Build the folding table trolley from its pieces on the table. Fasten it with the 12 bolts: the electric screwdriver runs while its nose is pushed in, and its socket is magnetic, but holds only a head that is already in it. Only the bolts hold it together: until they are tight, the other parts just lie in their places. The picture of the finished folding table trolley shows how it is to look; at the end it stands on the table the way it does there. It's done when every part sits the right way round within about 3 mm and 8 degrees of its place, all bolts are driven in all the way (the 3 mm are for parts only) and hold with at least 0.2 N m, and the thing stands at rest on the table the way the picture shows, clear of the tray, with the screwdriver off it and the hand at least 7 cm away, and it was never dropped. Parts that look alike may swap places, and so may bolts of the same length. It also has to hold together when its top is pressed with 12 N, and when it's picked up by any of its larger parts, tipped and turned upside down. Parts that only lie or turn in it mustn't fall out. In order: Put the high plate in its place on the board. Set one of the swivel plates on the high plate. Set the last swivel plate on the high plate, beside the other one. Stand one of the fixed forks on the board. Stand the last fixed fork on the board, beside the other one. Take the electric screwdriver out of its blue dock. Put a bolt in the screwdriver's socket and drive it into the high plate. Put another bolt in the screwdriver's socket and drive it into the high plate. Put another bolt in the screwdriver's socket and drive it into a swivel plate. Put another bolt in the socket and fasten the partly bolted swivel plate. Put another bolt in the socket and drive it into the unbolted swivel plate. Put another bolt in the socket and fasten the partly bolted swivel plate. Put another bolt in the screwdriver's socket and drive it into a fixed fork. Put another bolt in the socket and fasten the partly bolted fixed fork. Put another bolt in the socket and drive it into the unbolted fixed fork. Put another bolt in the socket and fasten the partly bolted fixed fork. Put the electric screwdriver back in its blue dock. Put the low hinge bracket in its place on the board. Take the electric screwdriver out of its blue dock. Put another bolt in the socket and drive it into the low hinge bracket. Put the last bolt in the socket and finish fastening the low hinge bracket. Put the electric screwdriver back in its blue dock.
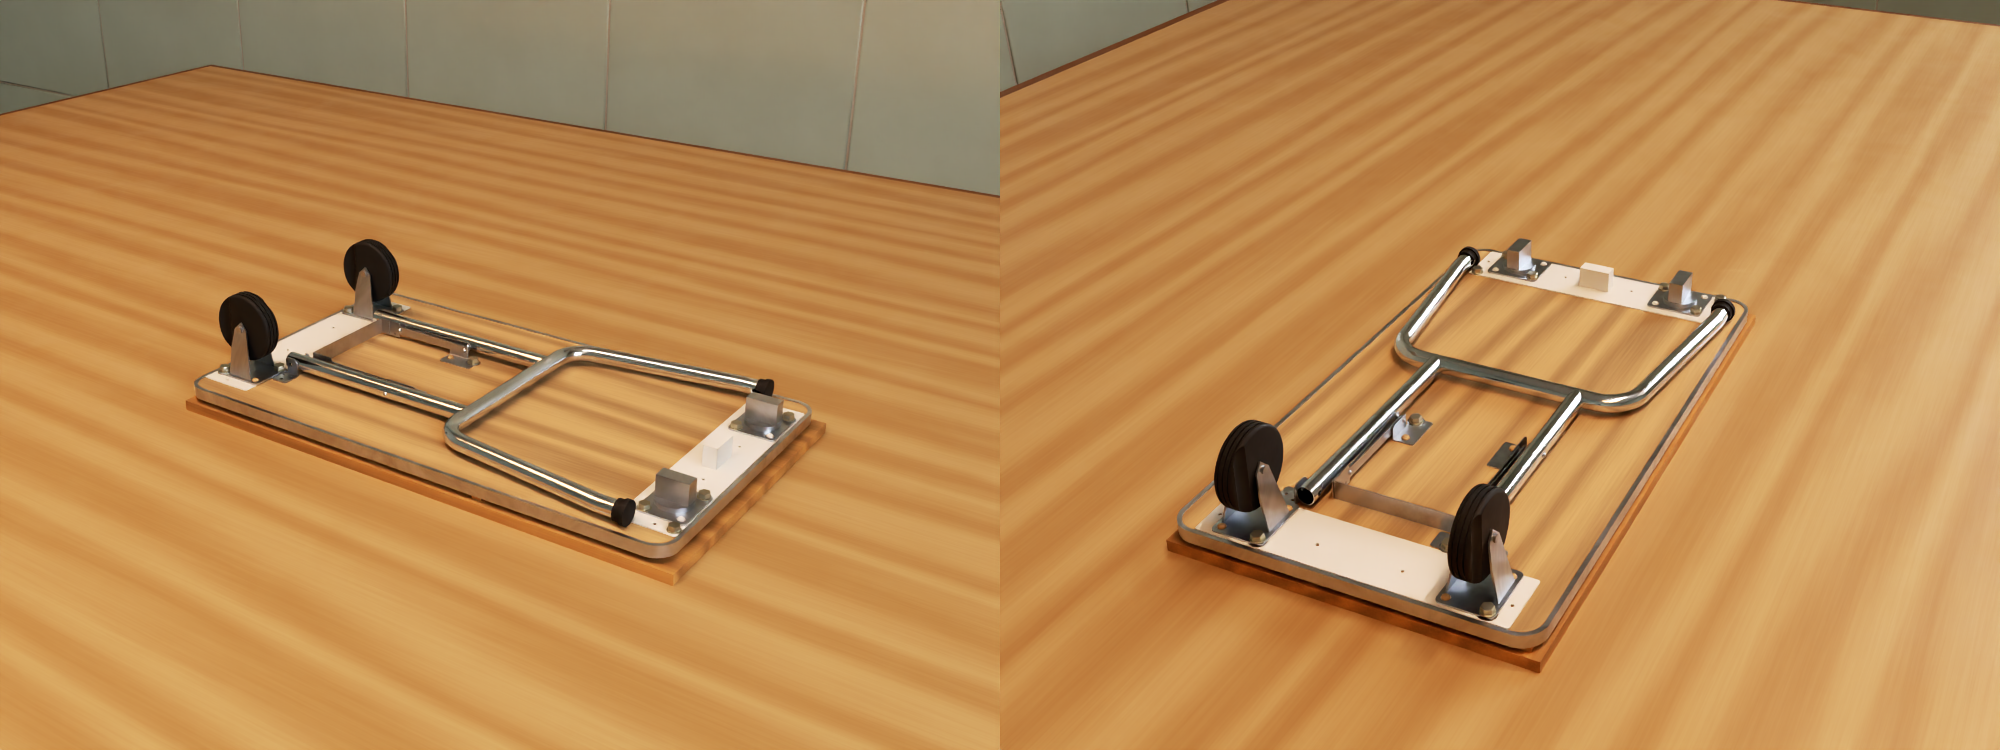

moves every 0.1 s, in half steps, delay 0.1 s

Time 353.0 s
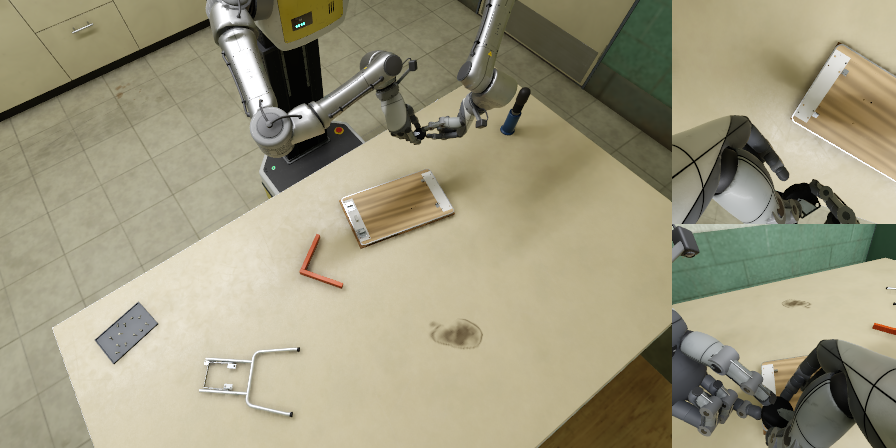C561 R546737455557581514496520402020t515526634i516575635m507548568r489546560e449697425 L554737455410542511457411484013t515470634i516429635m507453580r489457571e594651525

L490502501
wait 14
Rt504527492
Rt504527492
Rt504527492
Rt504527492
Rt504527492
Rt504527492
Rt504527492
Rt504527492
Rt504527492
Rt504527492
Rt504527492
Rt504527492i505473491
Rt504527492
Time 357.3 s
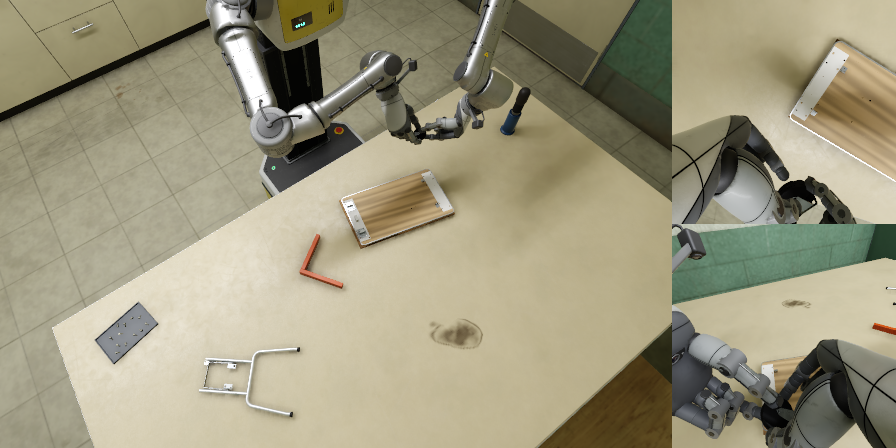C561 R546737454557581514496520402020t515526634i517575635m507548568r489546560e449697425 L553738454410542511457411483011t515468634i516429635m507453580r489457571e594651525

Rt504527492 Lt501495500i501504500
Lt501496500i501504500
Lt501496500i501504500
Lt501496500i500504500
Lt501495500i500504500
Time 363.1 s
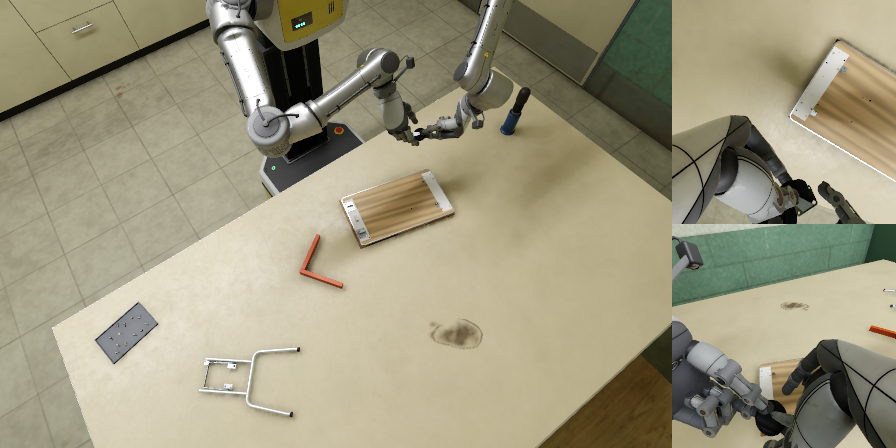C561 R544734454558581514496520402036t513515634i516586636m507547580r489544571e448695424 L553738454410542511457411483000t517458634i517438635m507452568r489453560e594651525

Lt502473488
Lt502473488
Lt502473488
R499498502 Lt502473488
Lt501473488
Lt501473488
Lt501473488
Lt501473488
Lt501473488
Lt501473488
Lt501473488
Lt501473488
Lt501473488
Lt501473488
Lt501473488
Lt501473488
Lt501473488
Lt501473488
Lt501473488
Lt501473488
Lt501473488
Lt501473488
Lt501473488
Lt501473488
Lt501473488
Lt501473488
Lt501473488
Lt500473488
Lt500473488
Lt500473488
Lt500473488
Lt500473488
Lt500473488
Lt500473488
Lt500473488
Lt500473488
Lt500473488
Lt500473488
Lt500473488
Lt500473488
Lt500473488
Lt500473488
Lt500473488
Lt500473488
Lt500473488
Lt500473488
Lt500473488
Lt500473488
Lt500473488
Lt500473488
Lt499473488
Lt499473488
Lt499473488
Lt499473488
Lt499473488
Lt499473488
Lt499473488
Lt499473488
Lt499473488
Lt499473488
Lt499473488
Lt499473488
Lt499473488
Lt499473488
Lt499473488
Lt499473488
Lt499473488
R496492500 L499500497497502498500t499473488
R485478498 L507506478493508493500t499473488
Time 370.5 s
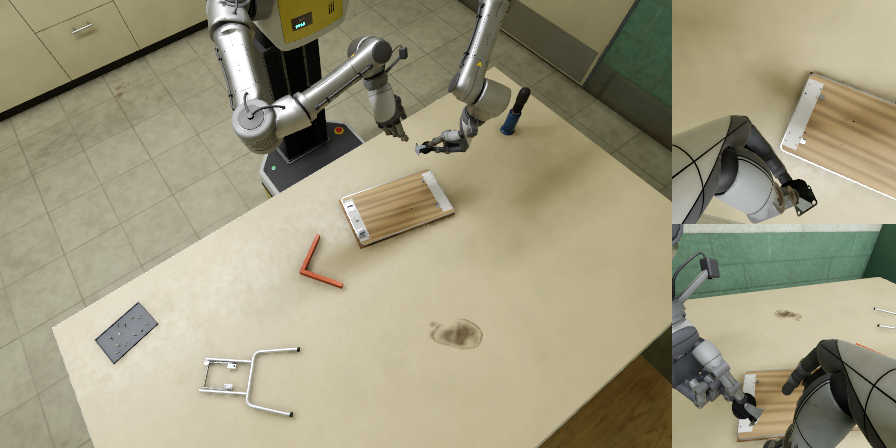C561 R534724449546588514500516401036t513515634i516586636m507547580r489544571e441683419 L557742443421557521443418507000t517458634i517438635m507452568r489453560e589653517

R436484440484472540500 L516506449464546463500t498473488
R437492436484472532500 L513506454463546462500t498473488
R436498437487472525500 L513508458463544462500t498473488
R437500439487474520500 L511510460463544462500t498473488
R439500440490476515500 L510514462463544465500t498473488e496502495
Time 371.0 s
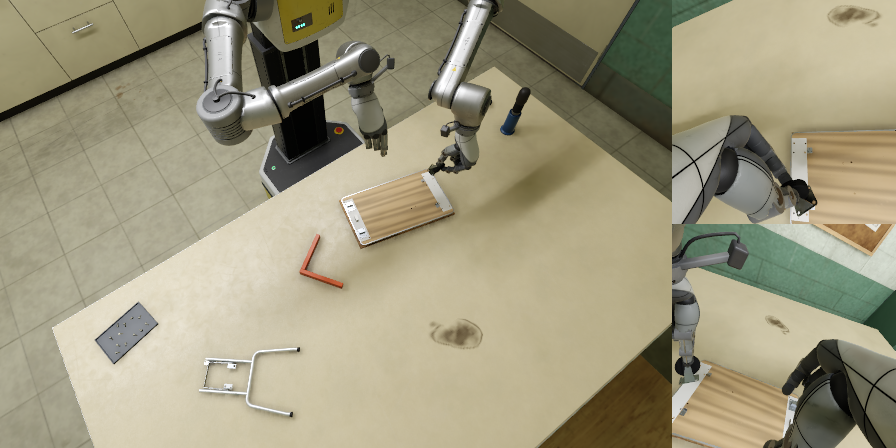C561 R515721432512599509523506403036t513515634i516586636m507547580r489544571e426669415 L564745429457587524434451557000t517458634i517439635m507452568r489453560e584649512

R439502440492476512500 L509520468465544466500t498473488
R437504439493476507500 L507528474467542467500t498473488i505527487
R436504437494478506500 L506534480469538471500t498473488
R437502439496480502500 L505540489475532477500t498473488
R440502442497482501500 L503544495480522483500t498473488
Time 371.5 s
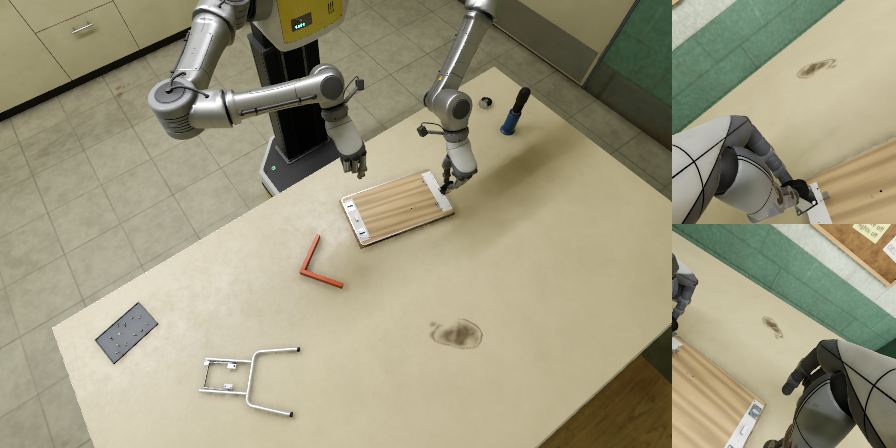C561 R498722415501600503544502410036t513515634i516586636m507547580r489544571e402663416 L568752419494600506454492589000t517458634i518439635m507452568r489453560e585654513

R445500446497484501500 L501544498488512492500t498473488
R449498451500488500500 L499540502t498473488
R455496459500492500500 L501532503t498473488
R462496466500494500500 L501524503t498473488e494522494
R468498472500496500500 Lt498473488
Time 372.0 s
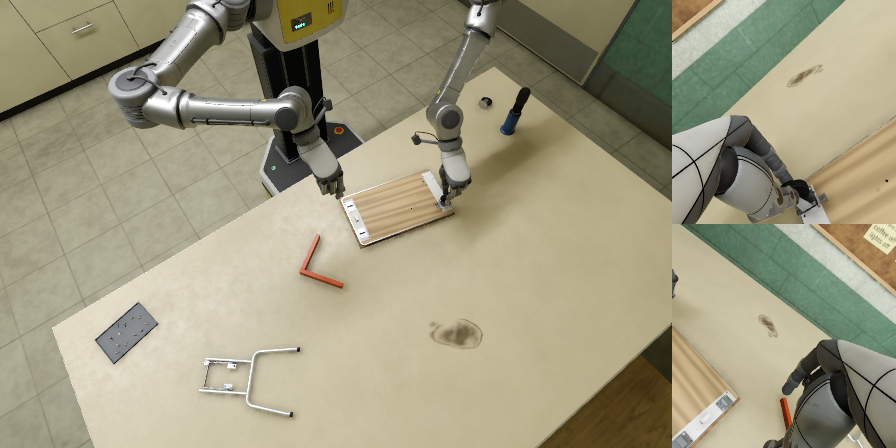C561 R483722400499600501556501417036t513515634i516586636m507547580r489544571e382660422 L568763417502600498464503593000t517458634i518439635m507452568r489453560e587667514

R477498480 L501502503t498473488
R488496492 Lt498473488
R497498501 Lt498473488
Lt498473488
Lt498473488
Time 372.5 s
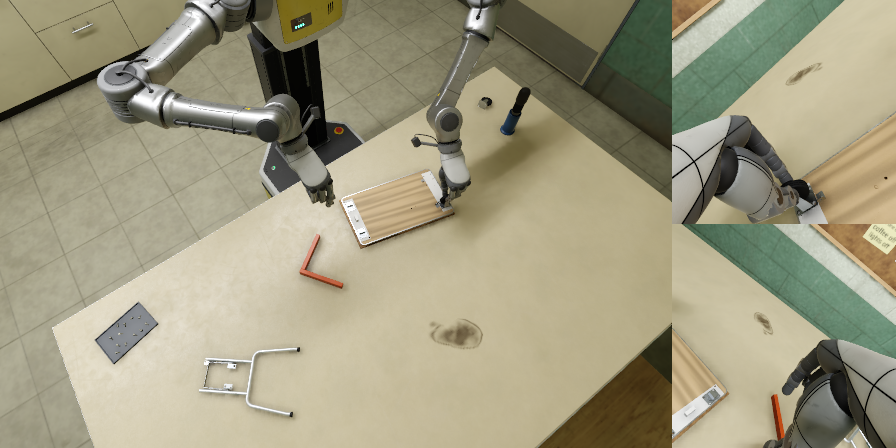C561 R478722395499600501557502418036t513515634i516586636m507547580r489544571e377659425 L568765417502600497464503593000t517458634i518439635m507452568r489453560e587668514

Lt498473488
Lt498473488
Lt498473488
Lt498473488
Lt499473488
Lt499473488
Lt499473488
Lt499473488
Lt499473488
Lt499473488
Lt499473488
Lt499473488
Lt499473488
Lt499473488
Lt499473488
Lt499473488
Lt499473488
Lt499473488
Lt499473488
Lt499473488
Lt499473488
Lt499473488
Lt499473488
Lt499473488
Lt499473488
Lt499473488
Lt499473488
Lt499473488
Lt499473488
Lt499473488
Lt499473488
Lt499473488
L501498503500496500500t499473488
L501502503498490499500t499473488
L501504503498492499500t499473488
Lt499473488
L500500500t499473488
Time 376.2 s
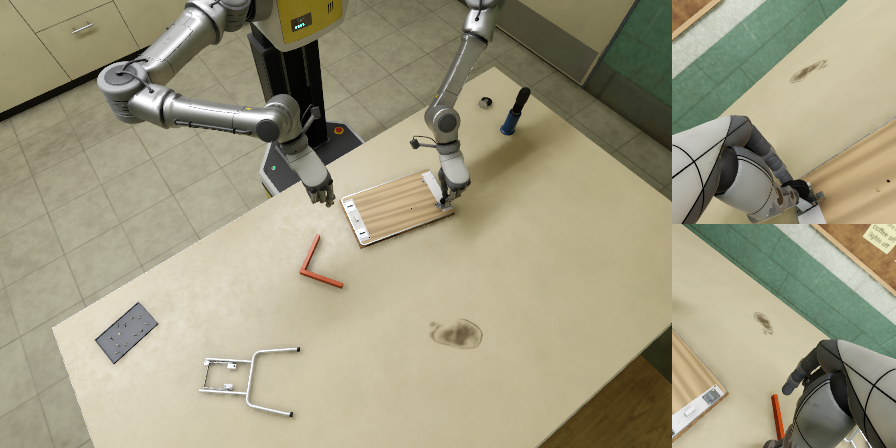C561 R478722395499600501557502418036t513515634i516586636m507547580r489544571e377659425 L568766417502600497460504592000t517458634i518439635m507452568r489453560e587670514

Lt499473488
Lt499473488
L501498506t499473488
Lt499473488
L501500503t499473488
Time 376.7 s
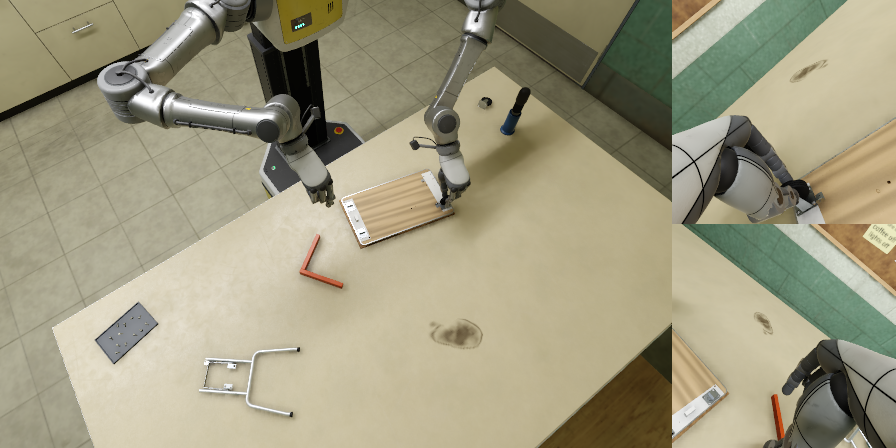C561 R478722395499600501557502418036t513515634i516586636m507547580r489544571e377659425 L568766417502600497460504592000t517458634i518439635m507452568r489453560e587670514

L499500502t499473488
Lt500473488
Lt500473488
Lt500473488
Lt500473488
Lt500473488
Lt500473488
Lt500473488
Lt500473488
Lt500473488
Lt500473488
Lt500473488
Lt500473488
Lt500473488
Lt500473488
Lt500473488
Lt500473488
Lt500473488
Lt500473488
Lt500473488
Lt500473488
Lt500473488
Lt500473488
Lt500473488
Lt500473488
Lt500473488
Lt500478491i503522490
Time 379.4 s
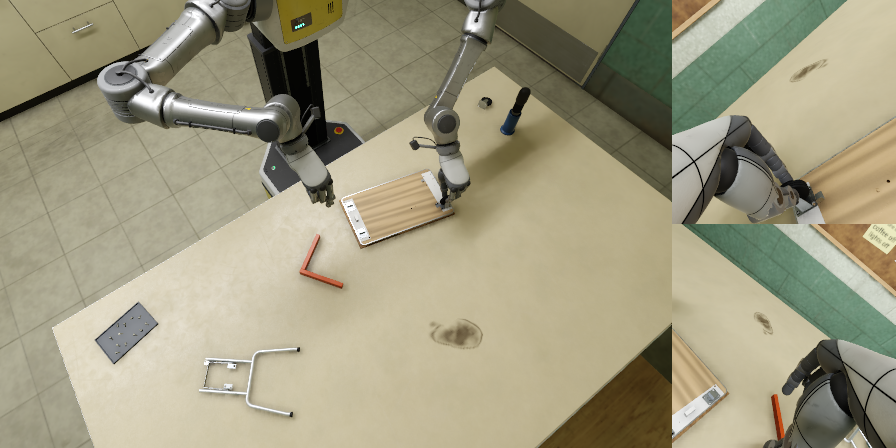C561 R478722395499600501557502418036t513515634i516586636m507547580r489544571e377659425 L568766417502600497460504592000t517458634i518439635m507452568r489453560e586670514

Lt500491497i501509497
Lt500501500i499500500
Li499499500
Li500499500
Lt500500499
